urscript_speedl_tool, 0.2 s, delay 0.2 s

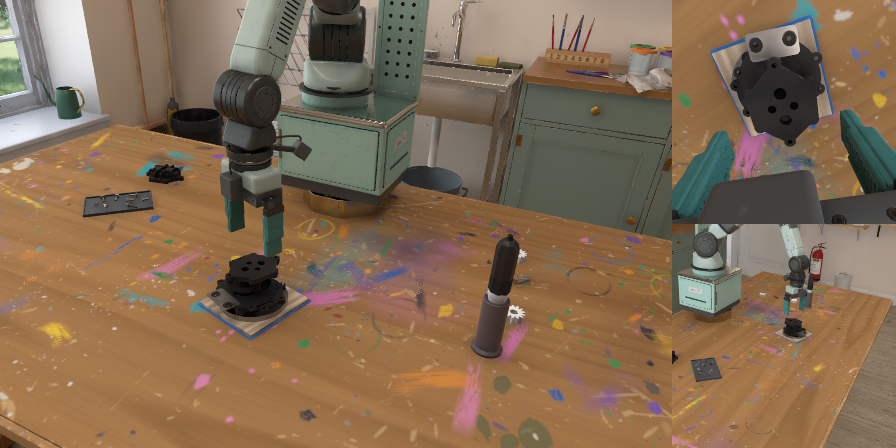R -119 418 745, 0 100 0, -67 0 74, 94. Camera 545, 2 47 88, 100 -3 0

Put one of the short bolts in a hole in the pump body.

speedl(in_tool([0.017, -0.004, 0.046, 0.00, 0.00, 0.00]), a=5)
rq_move(1)
